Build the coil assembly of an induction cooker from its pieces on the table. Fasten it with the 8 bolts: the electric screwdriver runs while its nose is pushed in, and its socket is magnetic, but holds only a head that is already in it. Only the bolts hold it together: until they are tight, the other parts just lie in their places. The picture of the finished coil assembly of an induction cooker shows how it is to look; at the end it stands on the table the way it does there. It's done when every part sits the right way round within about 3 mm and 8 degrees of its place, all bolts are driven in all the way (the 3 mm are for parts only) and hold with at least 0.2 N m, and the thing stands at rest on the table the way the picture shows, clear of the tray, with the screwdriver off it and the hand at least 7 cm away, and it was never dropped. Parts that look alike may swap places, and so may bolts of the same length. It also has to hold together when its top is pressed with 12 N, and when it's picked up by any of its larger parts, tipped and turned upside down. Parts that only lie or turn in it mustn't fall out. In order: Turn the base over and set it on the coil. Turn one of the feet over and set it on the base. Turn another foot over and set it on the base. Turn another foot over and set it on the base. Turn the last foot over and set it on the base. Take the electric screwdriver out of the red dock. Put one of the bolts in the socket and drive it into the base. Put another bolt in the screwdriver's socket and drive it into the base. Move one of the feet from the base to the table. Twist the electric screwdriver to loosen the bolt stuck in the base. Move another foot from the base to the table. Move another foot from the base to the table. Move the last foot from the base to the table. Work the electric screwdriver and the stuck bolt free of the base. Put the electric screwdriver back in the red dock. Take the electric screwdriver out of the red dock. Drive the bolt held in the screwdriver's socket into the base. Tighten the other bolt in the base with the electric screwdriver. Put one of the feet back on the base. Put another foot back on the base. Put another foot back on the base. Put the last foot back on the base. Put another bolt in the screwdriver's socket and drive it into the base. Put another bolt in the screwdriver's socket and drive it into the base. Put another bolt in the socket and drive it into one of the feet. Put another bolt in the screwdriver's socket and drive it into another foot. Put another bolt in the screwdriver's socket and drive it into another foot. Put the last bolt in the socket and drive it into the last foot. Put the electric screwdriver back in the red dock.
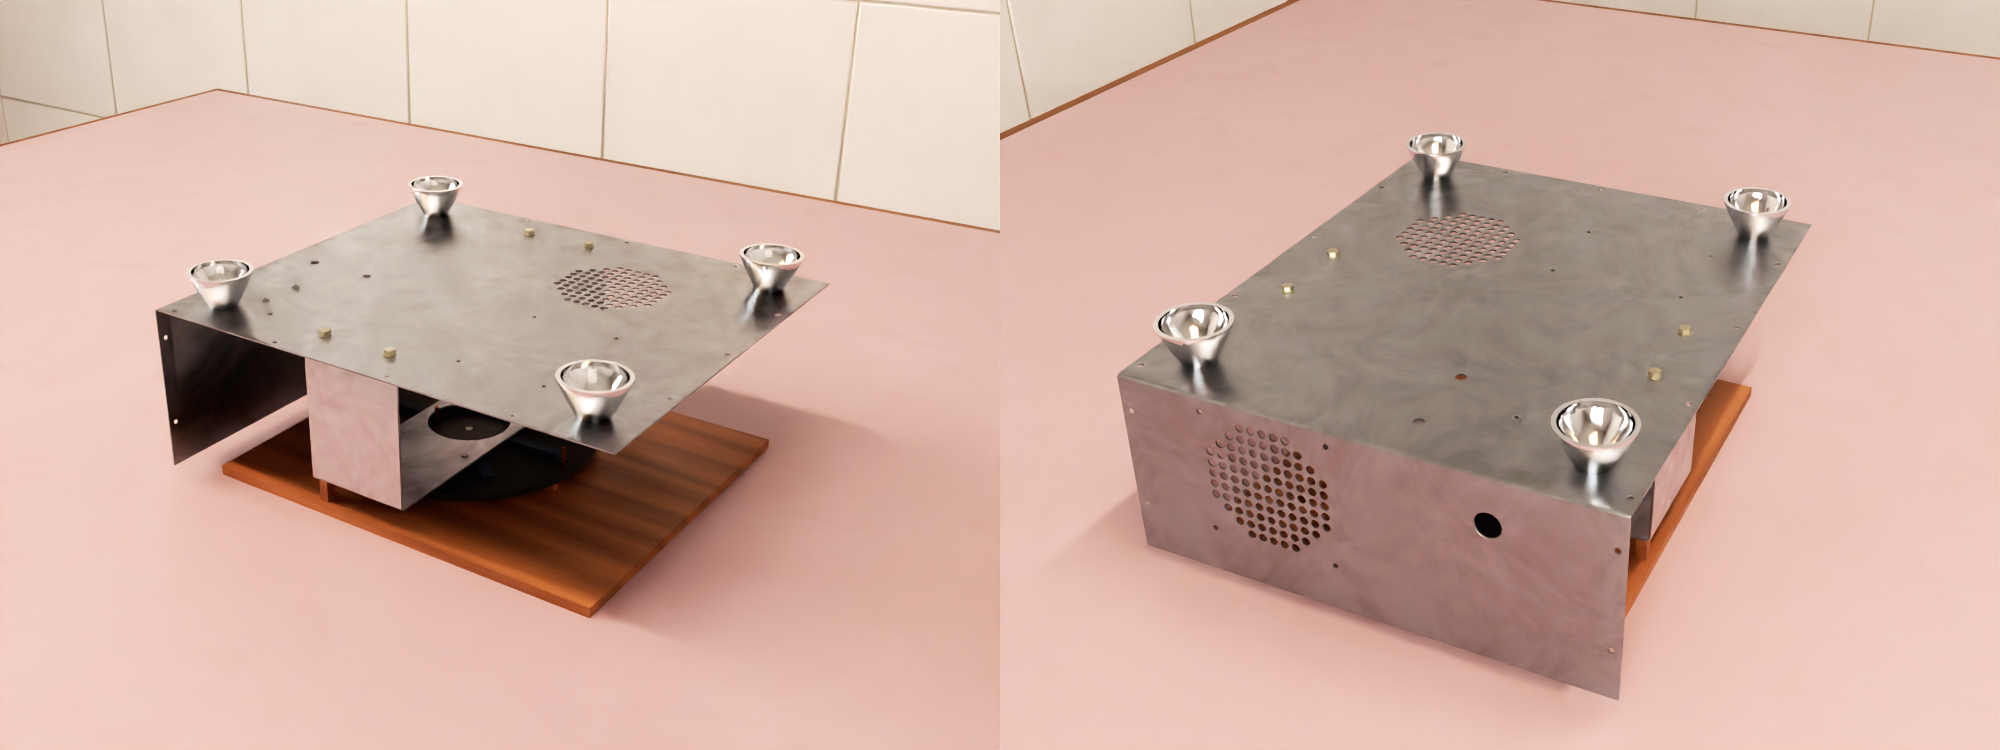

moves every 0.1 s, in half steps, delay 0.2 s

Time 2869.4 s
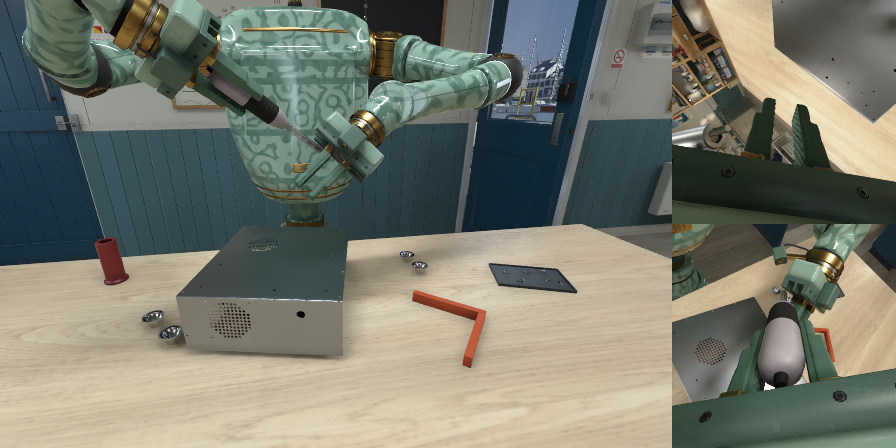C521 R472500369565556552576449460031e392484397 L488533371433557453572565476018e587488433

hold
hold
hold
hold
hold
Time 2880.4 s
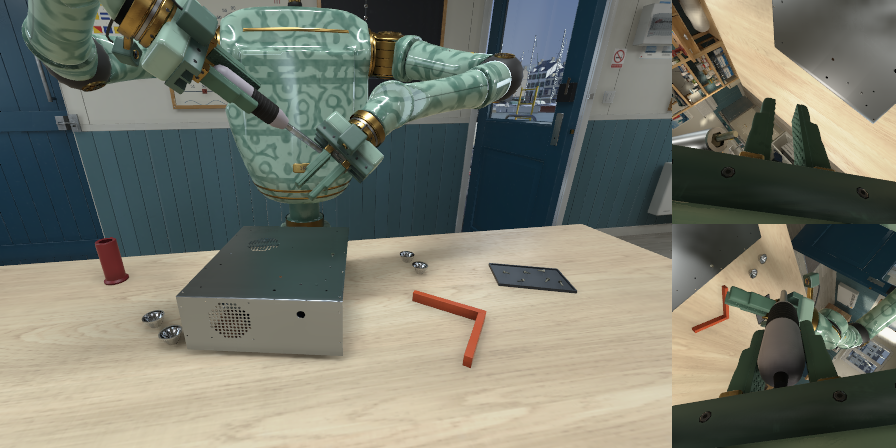C521 R473498369563559551498436577031e393481396 L488533371433557453572565476018e587488433

hold
hold
hold
hold
hold
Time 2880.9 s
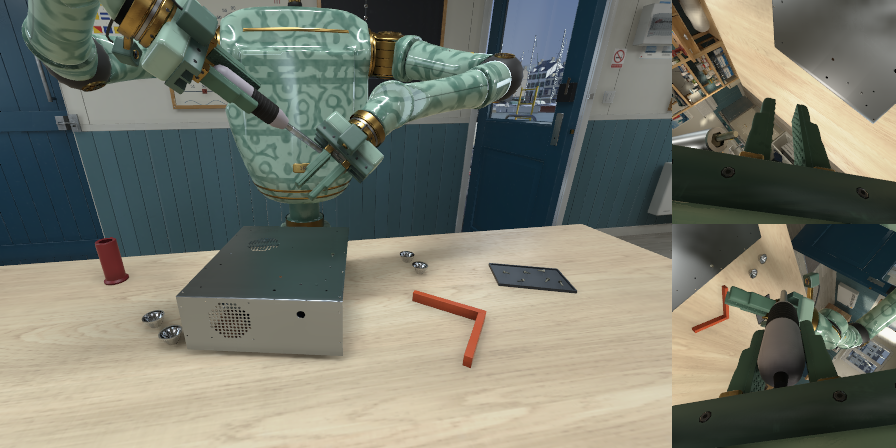C521 R473498369563559551498436577031e393481396 L488533371433557453572565476018e587488433

hold
hold
hold
hold
hold
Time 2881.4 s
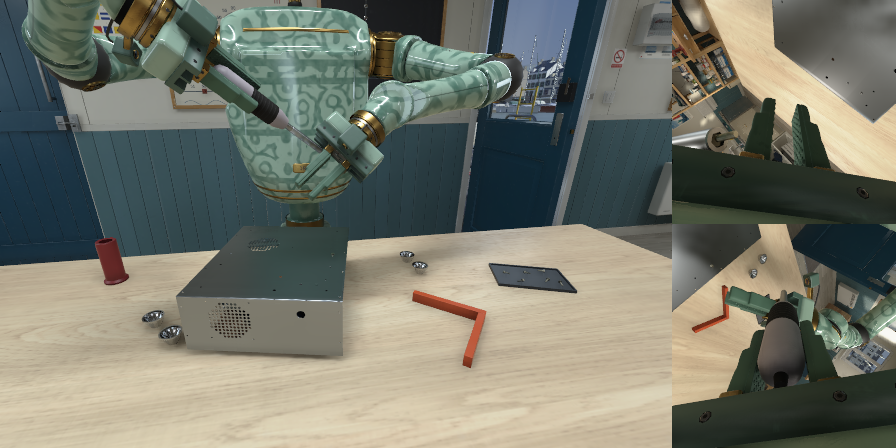C521 R473498369563559551498436577031e393481396 L488533371433557453572565476018e587488433

hold
hold
hold
hold
hold
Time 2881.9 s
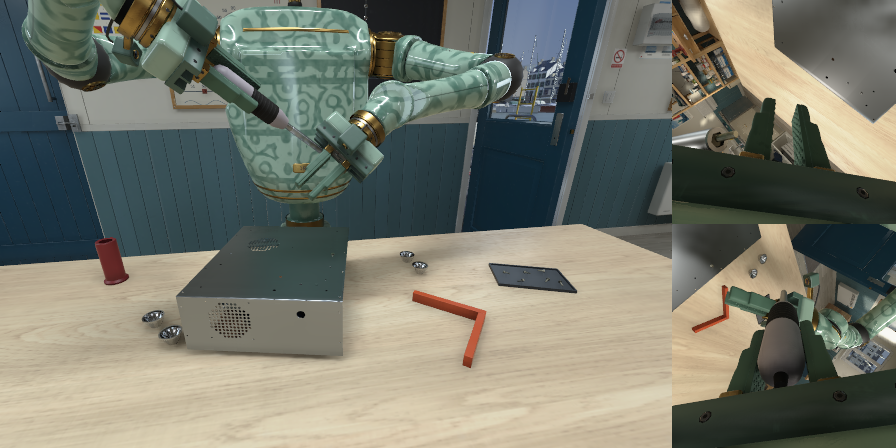C521 R473498369563559551498436577031e393481396 L488533371433557453572565476018e587488433

hold
hold
hold
hold
hold
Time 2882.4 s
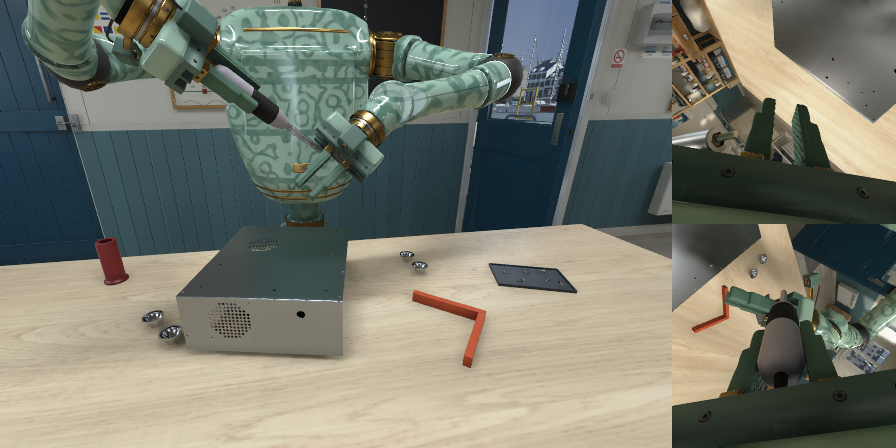C521 R473498369563559551498436577031e393481396 L488533371433557453572565476018e587488433

hold
hold
hold
hold
hold
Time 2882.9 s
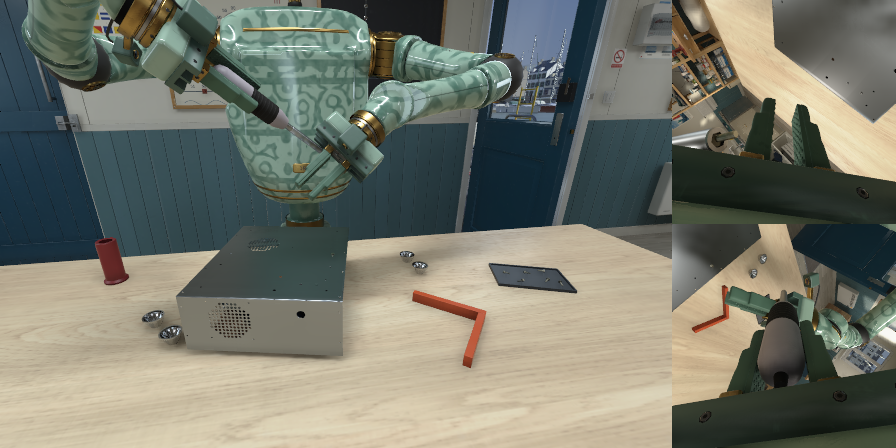C521 R473498369563559551498436577031e393481396 L488533371433557453572565476018e587488433

hold
hold
hold
hold
hold
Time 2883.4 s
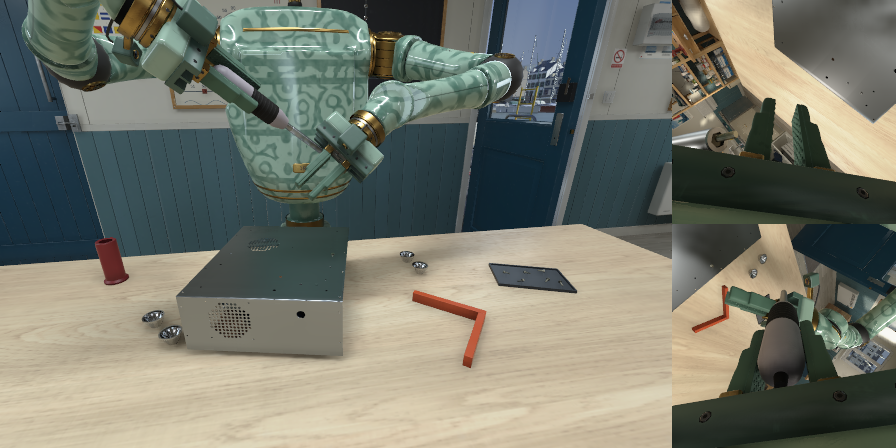C521 R473498369563559551498436577031e393481396 L488533371433557453572565476018e587488433

hold
hold
hold
hold
hold
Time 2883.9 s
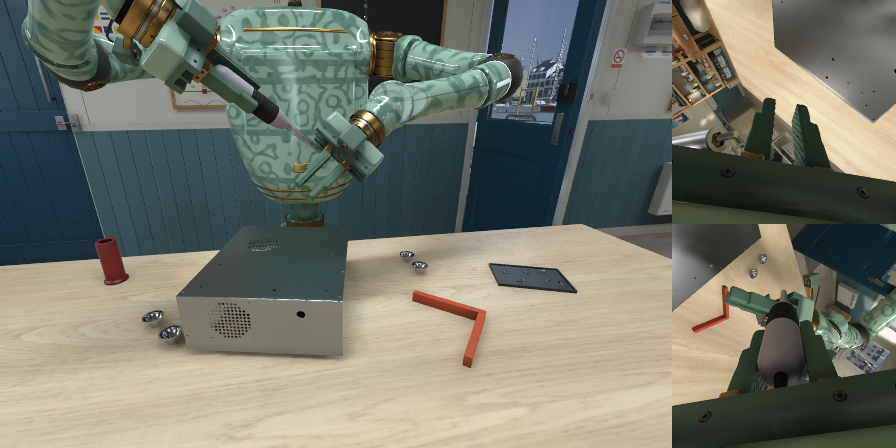C521 R473498369563559551498436577031e393481396 L488533371433557453572565476018e587488433

hold
hold
hold
hold
hold
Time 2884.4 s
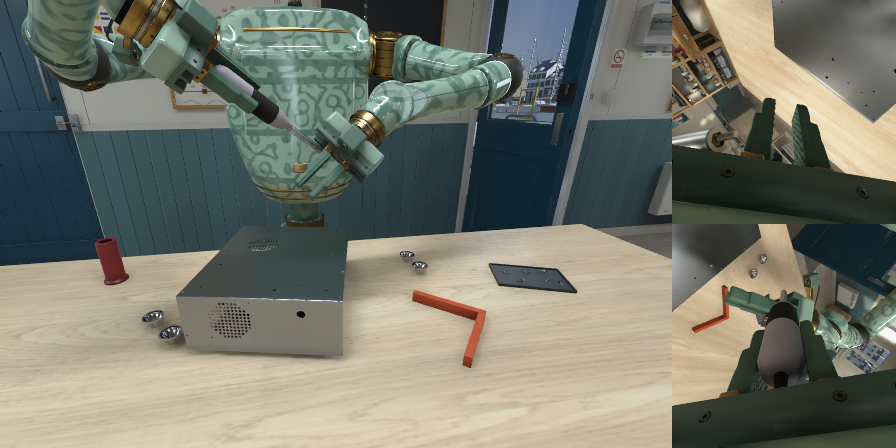C521 R473498369563559551498436577031e393481396 L488533371433557453572565476018e587488433

hold
hold
hold
hold
hold
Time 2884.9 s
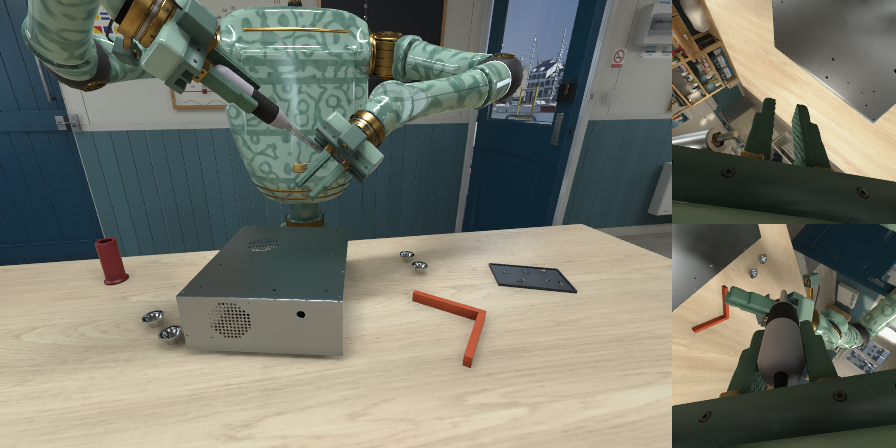C521 R473498369563559551498436577031e393481396 L488533371433557453572565476018e587488433

hold
hold
hold
hold
hold
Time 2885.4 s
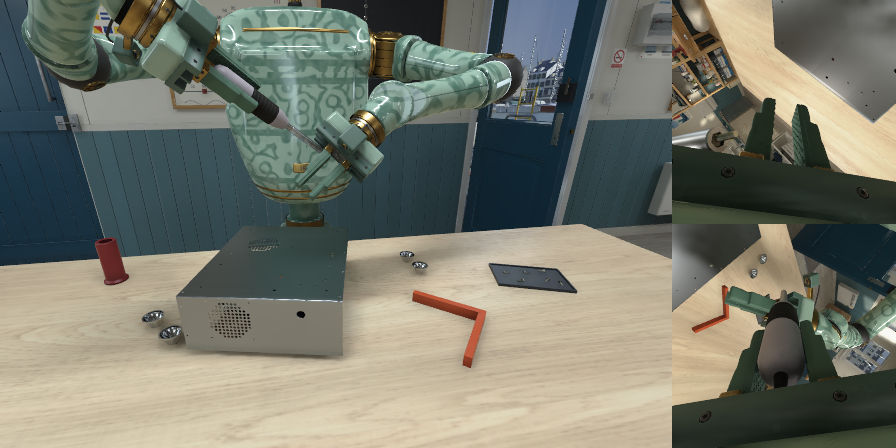C521 R473498369563559551498436577031e393481396 L488533371433557453572565476018e587488433

hold
hold
hold
hold
hold
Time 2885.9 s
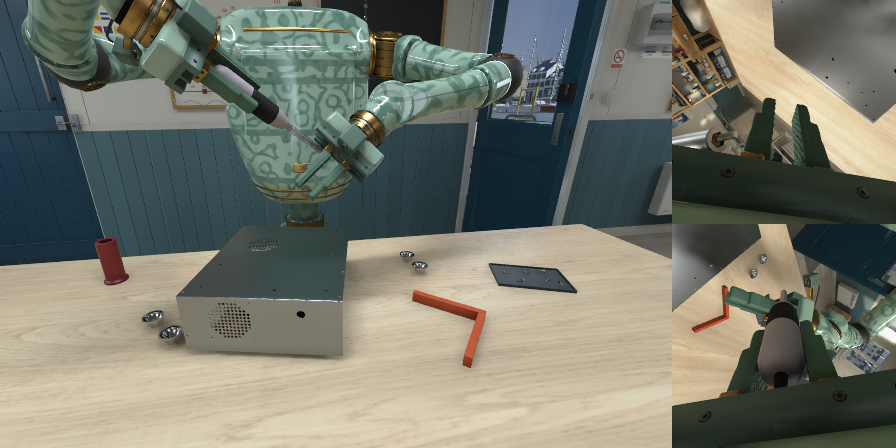C521 R473498369563559551498436577031e393481396 L488533371433557453572565476018e587488433

hold
hold
hold
hold
hold
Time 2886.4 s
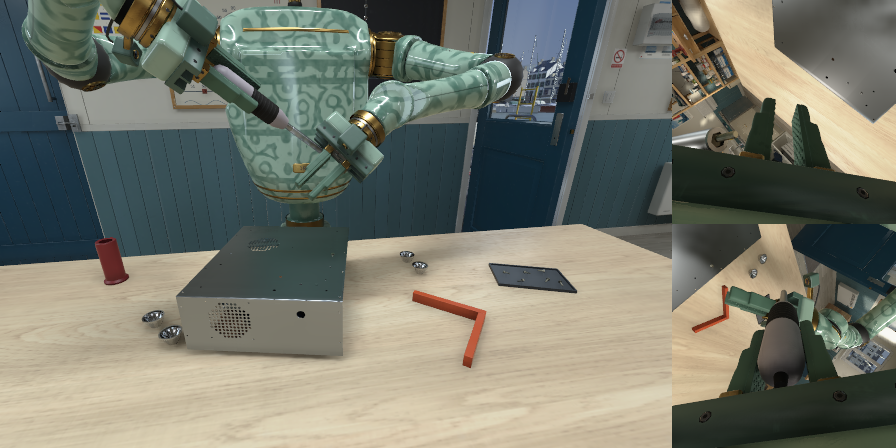C521 R473498369563559551498436577031e393481396 L488533371433557453572565476018e587488433

hold
hold
hold
hold
hold
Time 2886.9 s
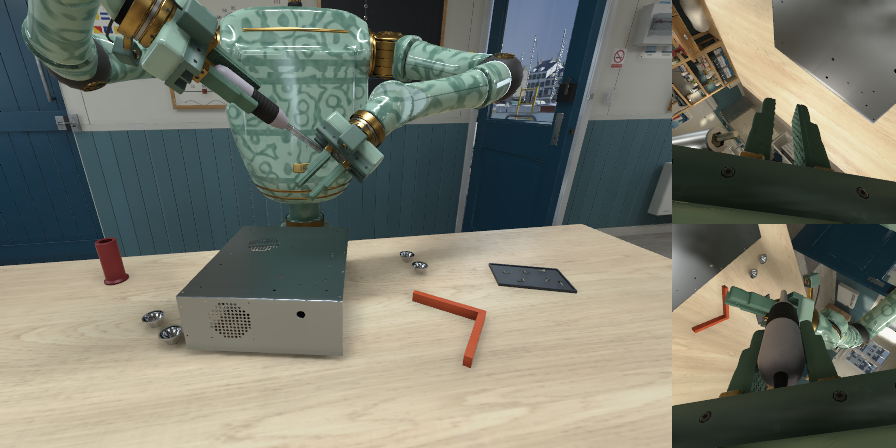C521 R473498369563559551498436577031e393481396 L488533371433557453572565476018e587488433

hold
hold
hold
hold
hold
hold
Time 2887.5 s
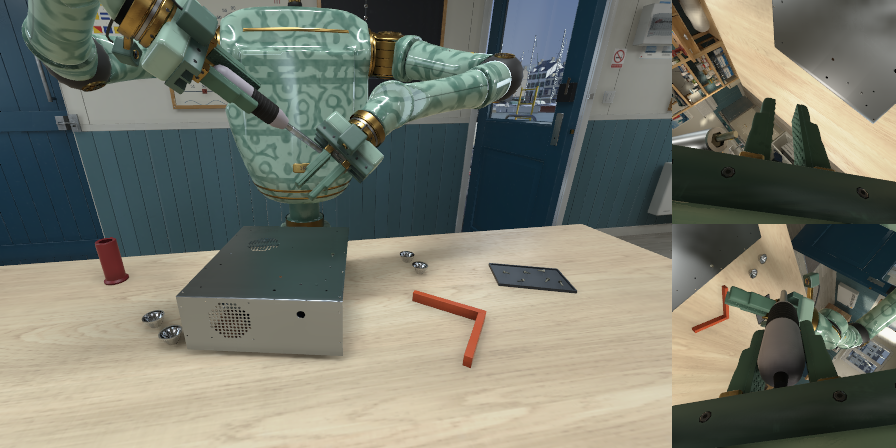C521 R473498369563559551498436577031e393481396 L488533371433557453572565476018e587488433

hold
hold
hold
hold
hold
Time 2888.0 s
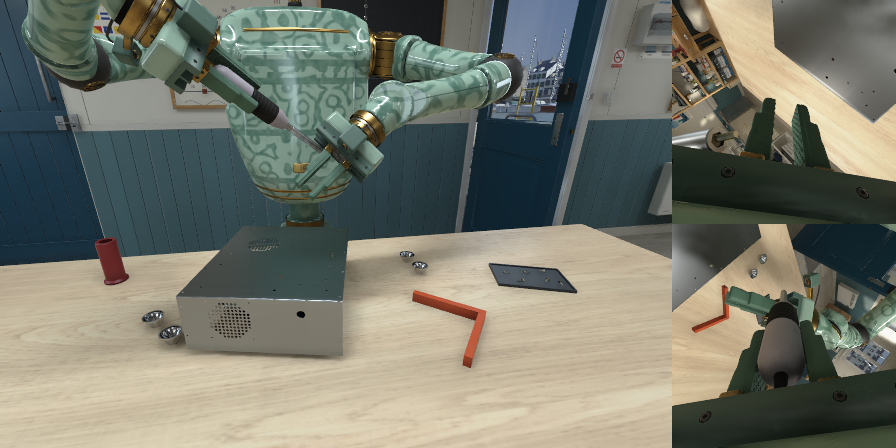C521 R473498369563559551498436577031e393481396 L488533371433557453572565476018e587488433

hold
hold
hold
hold
hold
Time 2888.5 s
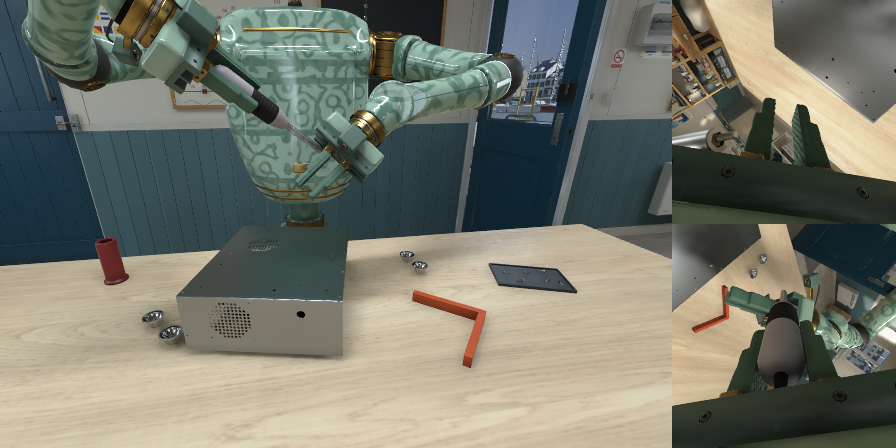C521 R473498369563559551498436577031e393481396 L488533371433557453572565476018e587488433

hold
hold
hold
hold
hold
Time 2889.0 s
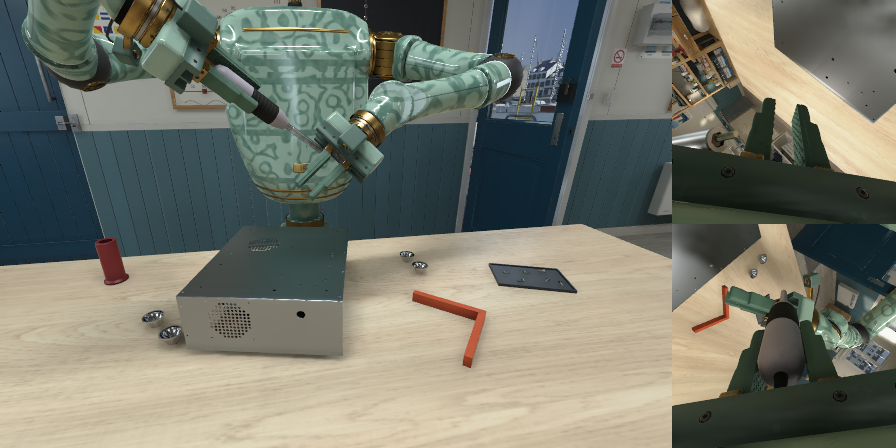C521 R473498369563559551498436577031e393481396 L488533371433557453572565476018e587488433

hold
hold
hold
hold
hold
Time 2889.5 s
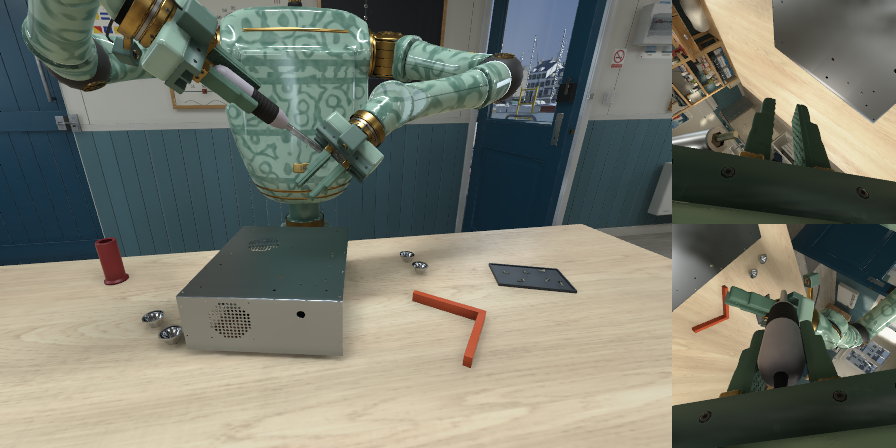C521 R473498369563559551498436577031e393481396 L488533371433557453572565476018e587488433

hold
hold
hold
hold
hold
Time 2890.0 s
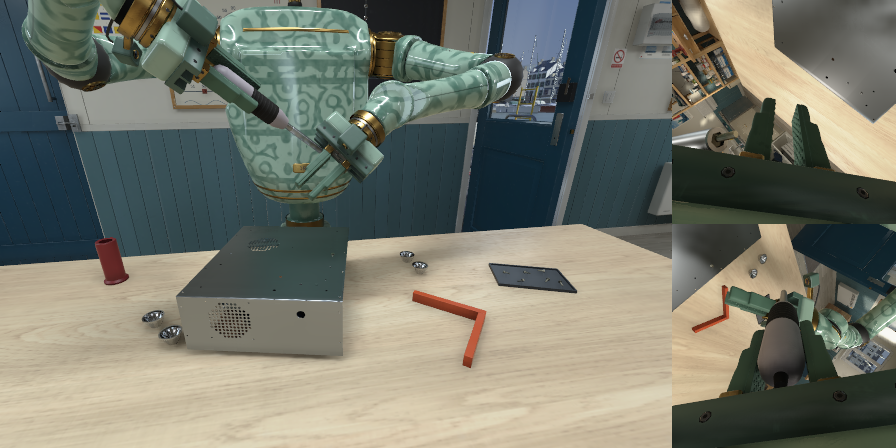C521 R473498369563559551498436577031e393481396 L488533371433557453572565476018e587488433

hold
hold
hold
hold
hold
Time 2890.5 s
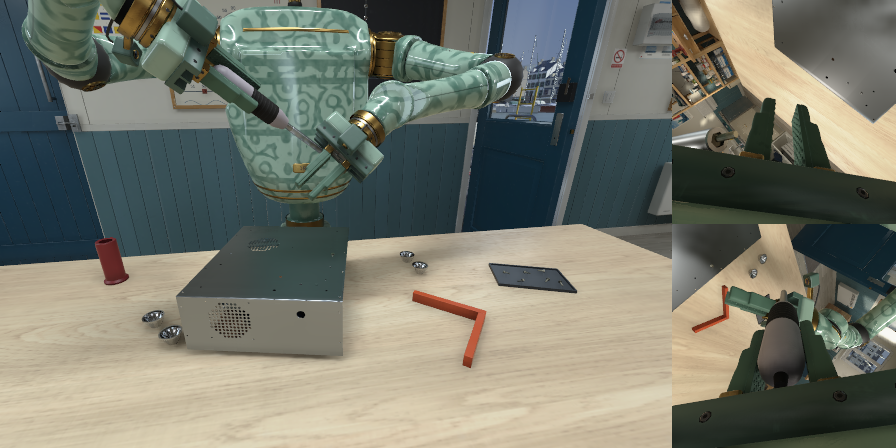C521 R473498369563559551498436577031e393481396 L488533371433557453572565476018e587488433

hold
hold
hold
hold
hold
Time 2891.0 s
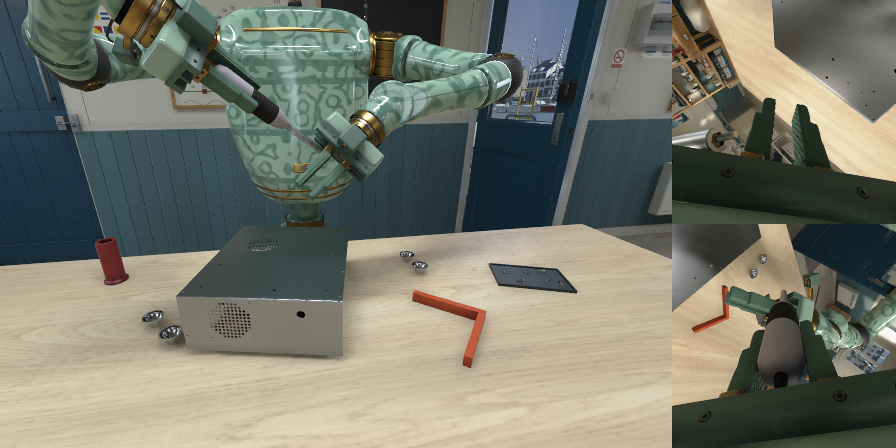C521 R473498369563559551498436577031e393481396 L488533371433557453572565476018e587488433

hold
R497496499496498500500
R495496499492496502500
R488498496486492504500 L501502502502500499500
R482498490477486504500 L502506503507498496500
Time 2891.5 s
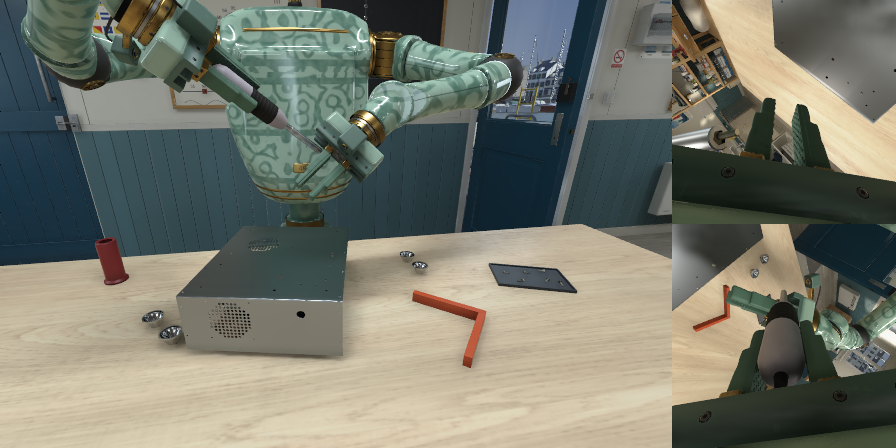C521 R472498369561561550498438579031e393480396 L488533371433557453572565476018e587488433

R478504487472484508500 L504514507514496492500
R477510486471482510500 L508524509521492488500e490476483
R476518487471480510500 L511528510523490484500
R476526487473478509500 L512528509526488482500
R477528486473478509500 L513528511527488479500
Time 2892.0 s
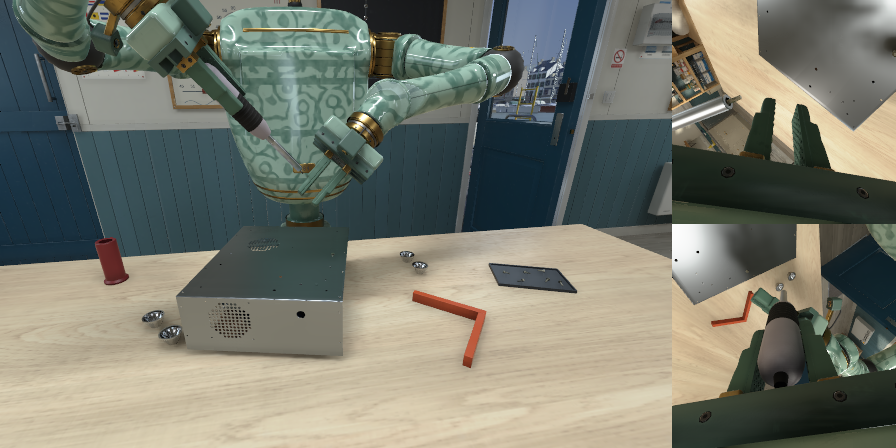C521 R466502365547579540486462591031e392474395 L490539373442571460579560492018e585484429

R478530483474478511500 L513530511527488479500
R479530485473478514500 L515530510525486480500
R480528486475476513500 L513528511524486478500
R478526487475476513500 L514528512524486478500
R477528486476476514500 L514526512523484477500
